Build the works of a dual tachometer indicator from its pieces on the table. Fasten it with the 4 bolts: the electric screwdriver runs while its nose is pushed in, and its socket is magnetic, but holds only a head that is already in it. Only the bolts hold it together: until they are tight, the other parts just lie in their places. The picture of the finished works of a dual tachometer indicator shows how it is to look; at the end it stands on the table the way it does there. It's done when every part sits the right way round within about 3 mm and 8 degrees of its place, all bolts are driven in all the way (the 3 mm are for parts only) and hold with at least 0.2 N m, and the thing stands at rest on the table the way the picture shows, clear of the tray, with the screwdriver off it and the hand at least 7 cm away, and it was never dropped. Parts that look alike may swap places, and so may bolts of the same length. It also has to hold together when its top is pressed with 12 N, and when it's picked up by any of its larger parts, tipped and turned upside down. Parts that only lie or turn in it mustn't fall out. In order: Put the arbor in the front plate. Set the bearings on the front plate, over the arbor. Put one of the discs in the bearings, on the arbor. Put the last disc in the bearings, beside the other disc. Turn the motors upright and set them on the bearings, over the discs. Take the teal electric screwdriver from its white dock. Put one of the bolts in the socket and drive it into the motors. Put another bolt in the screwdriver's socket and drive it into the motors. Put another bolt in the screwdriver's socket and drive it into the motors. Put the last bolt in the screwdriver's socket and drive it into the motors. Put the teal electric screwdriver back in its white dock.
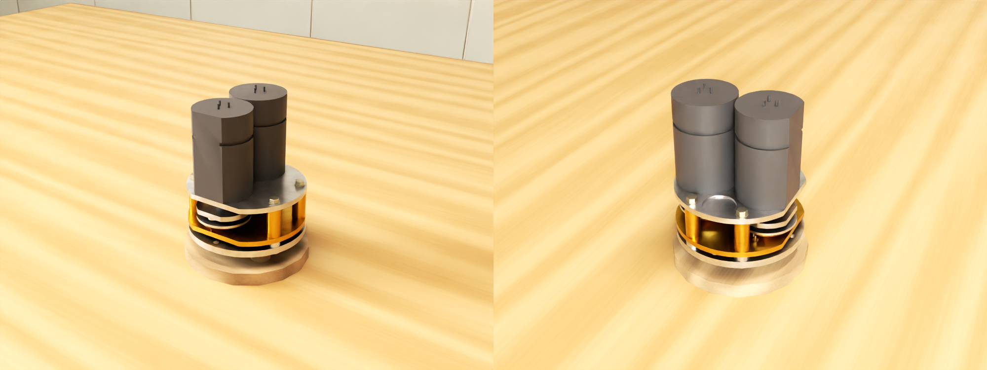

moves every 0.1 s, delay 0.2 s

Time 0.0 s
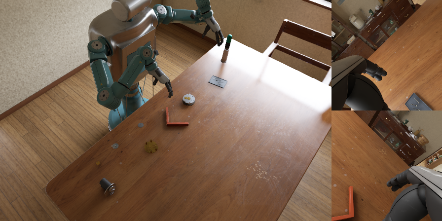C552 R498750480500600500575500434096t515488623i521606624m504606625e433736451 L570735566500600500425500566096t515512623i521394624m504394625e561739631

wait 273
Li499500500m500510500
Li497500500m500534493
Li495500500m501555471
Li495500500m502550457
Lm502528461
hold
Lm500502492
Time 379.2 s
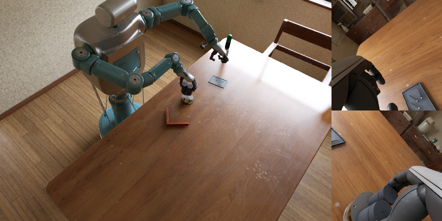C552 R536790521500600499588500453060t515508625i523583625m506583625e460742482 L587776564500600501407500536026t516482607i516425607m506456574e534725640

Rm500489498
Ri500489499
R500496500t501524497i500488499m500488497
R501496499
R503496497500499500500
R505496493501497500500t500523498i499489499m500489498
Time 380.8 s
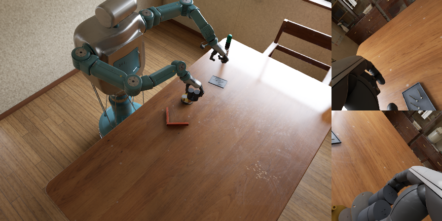C552 R546789507500600500595500469060t516508625i523583625m506583625e459739477 L587776564500600501407500536026t516482607i516425607m506456574e534724640

hold
hold
R499496501
hold
hold
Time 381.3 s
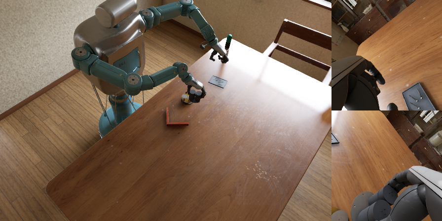C552 R547789506500600499596500471060t516508625i523583625m506583625e459738477 L587776564500600501407500536026t516482607i516425607m506456574e534725640

hold
hold
hold
hold
hold
hold
hold
hold
hold
hold
hold
hold
hold
hold
hold
hold
hold
Rt500525497
hold
hold
hold
hold
Rt501525497
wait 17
Ri499487499
hold
hold
hold
hold
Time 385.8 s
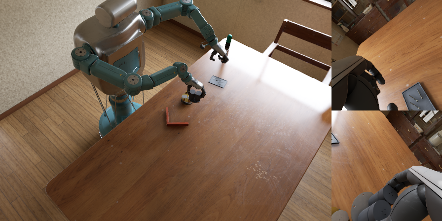C552 R547789506500600500596500471060t515508625i523583626m506583625e459738477 L587776564500600501407500536026t516482607i516425607m506456574e534725640

hold
Rt502527497m500486497
R498497502t502529496i499486498m500485496
R495498505501499500500
R492499510
R490499513501498499500
R488499516e497501495
R487499516501498499500
R487499515501498499500
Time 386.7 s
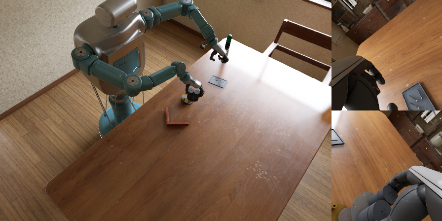C552 R544790510501600501596499473060t516508625i523583625m506583625e458739475 L587776564500600501407500536026t516482607i516425607m506456574e534725640

R487501513501498500500
R490504511
R493506508500499500500
R496506505
R498504502
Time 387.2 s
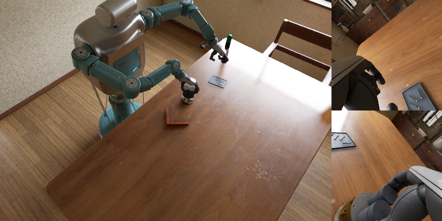C552 R538792517501600502597499475060t515508625i523583625m506583625e457742474 L587776564500600501407500536026t516482607i516425607m506456574e534725640

R499503501
R500501501
hold
R500497500
hold
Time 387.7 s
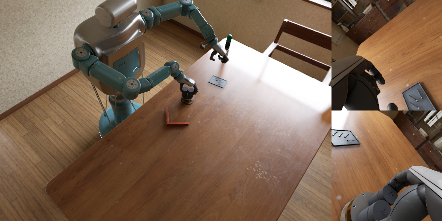C552 R537796518502600502597499476060t515508625i523583625m506583625e457744475 L587776564500600501407500536026t516482607i516425607m506456574e534725640

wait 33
R500500500t501519499i500491500m500490498
Rt500505500i500498500m500498500
Rt500499500i500501500m500501500
R499499501t500499500i500502500m500502500
Rt501498500i500502500m500502500
Rt501498500i500502500m500502500
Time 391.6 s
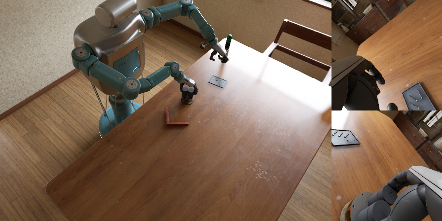C552 R537796518502600502597499476063t515506625i523584625m507584625e457744475 L587776564500600501407500536026t516482607i516425607m506456574e534725640

Rt501493500i500508500m500509500
Rt500488500i500513500m500514500
Rt500487499i500515500m500515500
Rt500493499
hold
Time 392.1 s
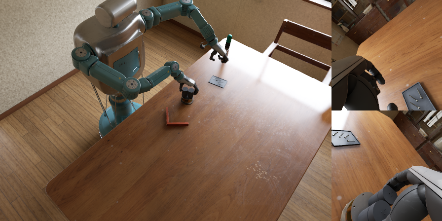C552 R537796518502600502597499476085t515496625i524596626m507596626e457744475 L587776564500600501407500536026t516482607i516425607m506456574e534725639

hold
R500499500
R500496500e501495499
R500492500
R500487500
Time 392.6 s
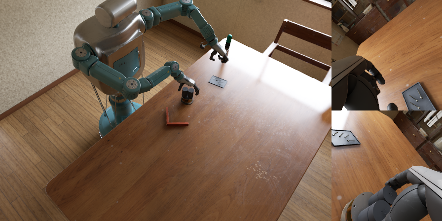C552 R537795518502600502597499476096t516492624i524603625m507602625e457743475 L587776564500600501407500536026t516482607i516425607m506456574e534725639

R501483499
R501480499
R500481500
R499486501
R500491500
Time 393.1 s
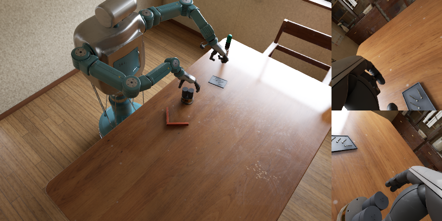C552 R537787518502600502597499476096t516492624i524603625m507602625e458739474 L587776564500600501407500536026t516482607i516425607m506456574e534725640

hold
hold
hold
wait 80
R500498500 L501500499
R500494500 L504500496
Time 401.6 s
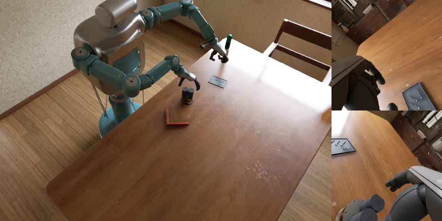C552 R537785518502600502597499476096t516492624i524603625m507602625e458738473 L587776564500600501407500536026t516482607i516425607m506456574e534725640

R500488500 L509500492
R501482500e502485498 L514500487
R503477498e503476497 L519500483
R507475494 L524500480
R510477490e502481500 L525500479
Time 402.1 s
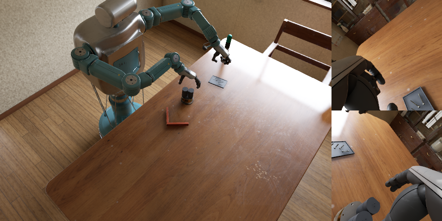C552 R538777518502600502597499476096t516492624i524603625m507602625e459732473 L592776559500600501407500536026t516482607i516425607m506456574e538726634

R513482488 L523500479
R513488489 L519500483
R511494492e502492502 L513500489
R507497494 L508500494
R503499497
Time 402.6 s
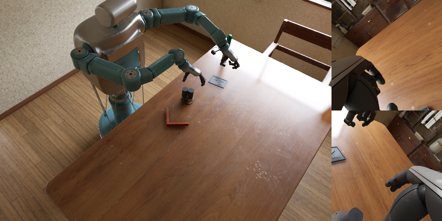C552 R544769513502600502597499476096t516492624i524603625m507602625e460725474 L603776550500600501407499536026t516482607i516425607m506456574e543728621

hold
R500500500
hold
hold
B500501500
B500506500
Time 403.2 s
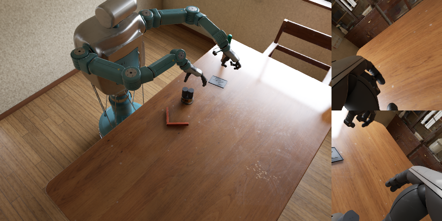C552 R544769512502600502597499476096t516492624i524603625m507602625e460724474 L604776549500600501407500536026t516482607i516425607m506456574e543728620

B500514500
B500524500
B500533500
L501501501 B500542501
B500549501
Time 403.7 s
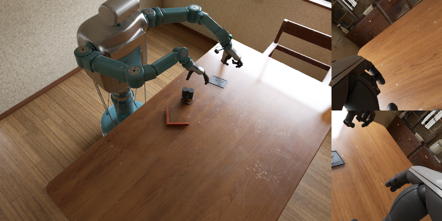C552 R551769519502600502597499476096t516492624i524603625m507602625e466724481 L610776556500600501407500536026t516482607i516425607m506456574e549728628

B500555500
B500560500
B500564501
B500566501
B500568501
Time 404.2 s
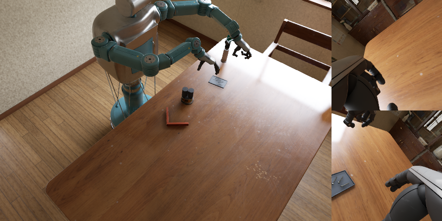C552 R571769542502600502597499476096t516492624i524603625m507602625e487724504 L630776580500600501407500536026t516482607i516425607m506456574e569728651

B500569500
B500569500
B501566501
R500500500 B501563501
B500558500
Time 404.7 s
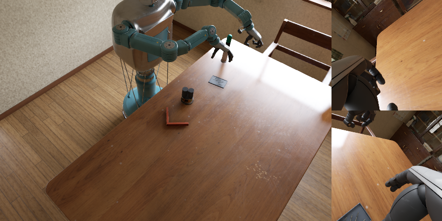C552 R596769571502600501597499476096t516492624i524603625m507602625e511724532 L655776608500600500406500535026t516482607i516425607m506456574e594728679

B500553500
B500546501
B500539501
B500531500
B500522500
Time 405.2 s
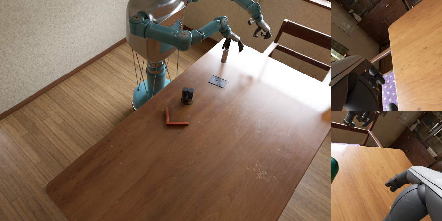C552 R614769592502600501597499476096t516492624i524603625m507602625e530724553 L673776630500600500406500535026t516482607i516425607m506456574e612728701

B500513500
hold
hold
hold
hold
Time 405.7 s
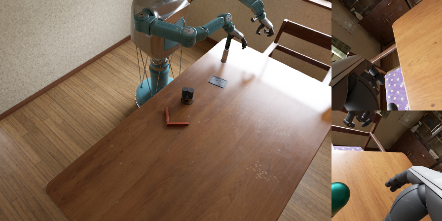C552 R618769597502600502597499476096t516492624i524603625m507602625e534724558 L677776634500600500406500535026t516482607i516425607m506456574e616728705

hold
hold
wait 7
Rt500497499i500502499m500503500
R499500500503500499500t500496499i500503499m500504500
R499500500507500498500
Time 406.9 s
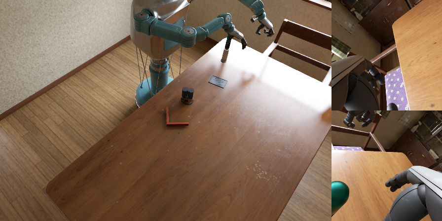C552 R618769597502600502597499476096t515491624i524603625m507603625e534724558 L677776634500600501406500535026t516482607i516425607m506456574e616728705

R497501500512500497500e491502484
R496501501517500496500
R494501502522501494500e483514474
R494502502526501493500
R494503501527500493500
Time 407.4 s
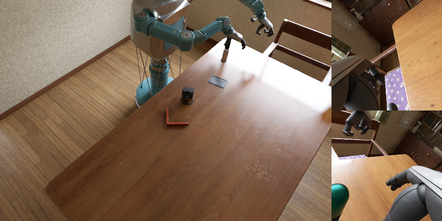C552 R617769598508596525597498475096t515488623i524606624m507606625e529728549 L677776634500600500406500535026t516482607i516425607m506456574e616728705

R494504501527500493500
R494505502527500493500
R494505502527501493500
R494505503527501493500
R494505504527500493500
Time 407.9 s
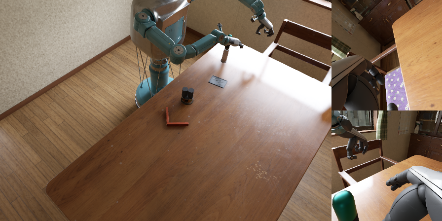C552 R614770601519572567597498474096t515488623i524606624m507606625e517746540 L677776634500600500406500535026t516482607i516425607m506456574e616728705

R494506505527500493500e480531501
R494507504527500493500
R493508504527501493500
R494508504526501493500
R495509504523501494500
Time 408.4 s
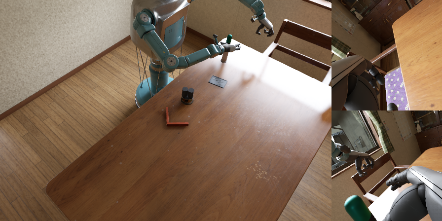C552 R611771604526530592596499473096t515488623i524606624m507606625e507763542 L677776634500600501406500535026t516482607i516425607m506456574e616728705

R496510503518500495500
R497510502512500496500
R498508502507500498500
R499504501503500499500
hold
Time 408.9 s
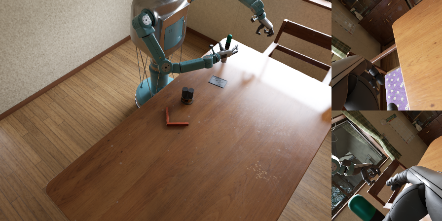C552 R609775605528501596596500472096t515488623i524606624m507606625e501780557 L677776634500600501406500535026t516482607i516425607m506456574e616728705

hold
hold
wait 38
R500500501
R501500504
R502500509
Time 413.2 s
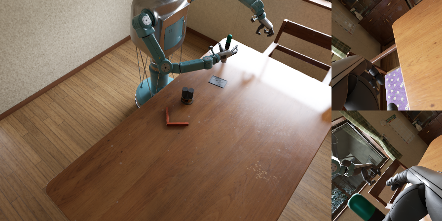C552 R609775605528500596596500472096t515488623i524606624m507606625e501780557 L677776634500600501406500535026t516482607i516425607m506456574e616728705

R505500515
R507501521
R508501527
R508501530
R508500529
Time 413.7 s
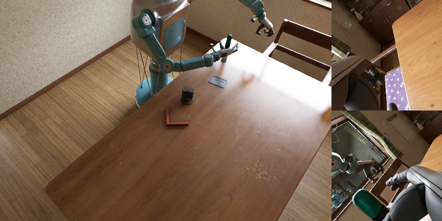C552 R611775612528500596596500472096t515488623i524606624m507606625e503780560 L677776634500600501406500535026t516482607i516425607m506456574e616728705

R508499527e512494508
R508499524e513492504
R507500520
R505500517e509494504
R503501513
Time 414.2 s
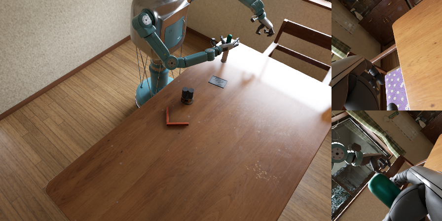C552 R615775627528500596596500472096t515488623i524606624m507606625e510778566 L677776634500600501406500535026t516482607i516425607m506456574e616728705

R502500509
R502501505e504497500
hold
hold
R500500500
